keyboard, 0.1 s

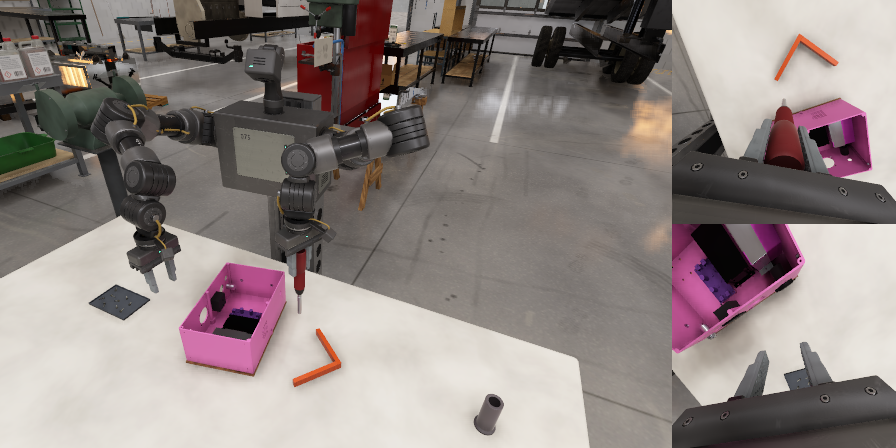R -417 653 743, 1 100 1, -51 1 -86, 44. L -68 600 754, -1 100 1, -70 0 -71, 35. Base. Camera 838, 2 53 85, 100 -4 0

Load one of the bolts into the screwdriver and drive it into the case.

R> d6 s3 q1 L> d5 w1 q1 x13 B 0 0 -1.7
